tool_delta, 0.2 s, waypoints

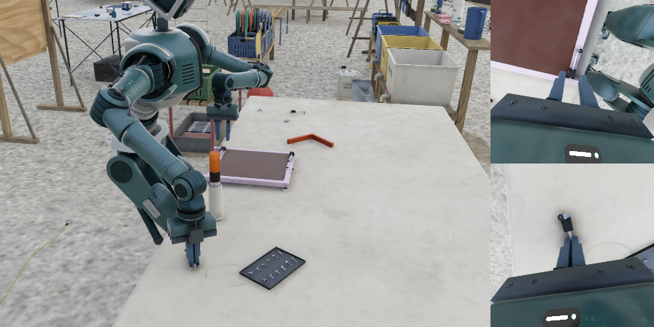R -124 723 1022, 0 100 -1, 93 0 37, 3. L -78 655 1708, -1 100 -1, -99 0 14, 26. Base. Camera 738, 0 41 91, 100 -1 0

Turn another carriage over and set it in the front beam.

R500501480499502499497 L496494495499507482518
